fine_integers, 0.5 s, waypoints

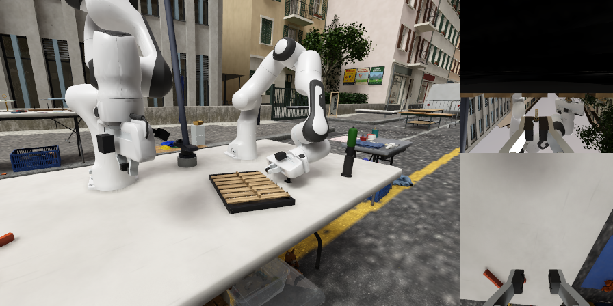R 482 -402 191, 0 0 -100, 99 17 0, 30. L 433 147 61, -35 -88 -31, 93 -37 0, 6. Camera 1008 -523 355, -76 61 -25, 62 78 2
48208,-40178,19055,20235,23979,-10,2975,43290,14688,6084,17523,11956,-12668,633

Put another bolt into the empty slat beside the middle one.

48206,-40182,19054,20237,23977,-10,2975,43173,15009,4308,17514,11955,-12670,566
